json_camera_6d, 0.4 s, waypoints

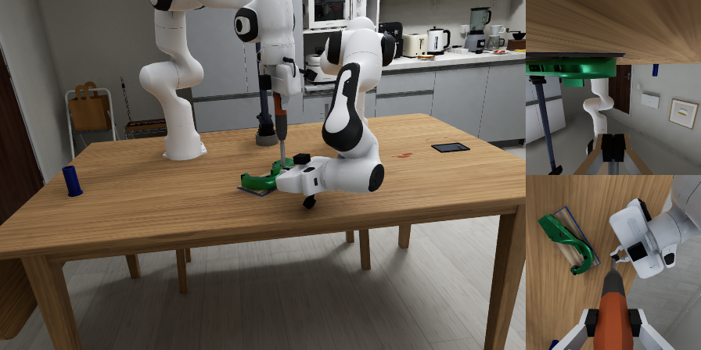R 49 -197 1039, 7 92 39, 34 34 -88, 30. L 69 -10 1110, -75 -6 65, -63 34 -70, 3. Camera 519, -7 -92 -38
{"right": {"position": [0.049, -0.197, 1.039], "rotation": [0.937, -0.198, 0.290, 0.343, 0.341, -0.875], "gripper": 0.030}, "left": {"position": [0.069, -0.010, 1.110], "rotation": [0.179, 0.939, 0.294, -0.632, 0.339, -0.697], "gripper": 0.003}}

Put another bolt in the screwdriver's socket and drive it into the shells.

{"right": {"position": [0.050, -0.192, 1.041], "rotation": [0.936, -0.199, 0.289, 0.343, 0.337, -0.877], "gripper": 0.000}, "left": {"position": [0.068, -0.012, 1.109], "rotation": [0.176, 0.939, 0.296, -0.632, 0.338, -0.697], "gripper": 0.000}}
